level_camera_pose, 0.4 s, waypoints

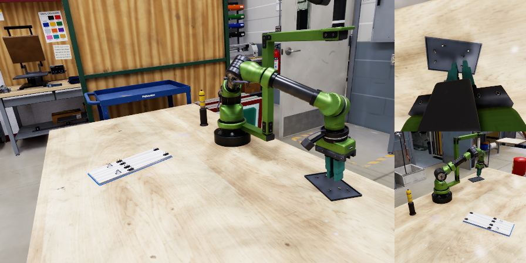R 376 419 712, 13 99 6, 44 0 -90, 13. Camera 473, -3 33 94, 100 8 0
R594605428513599506544500410013

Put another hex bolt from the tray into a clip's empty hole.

R594610428
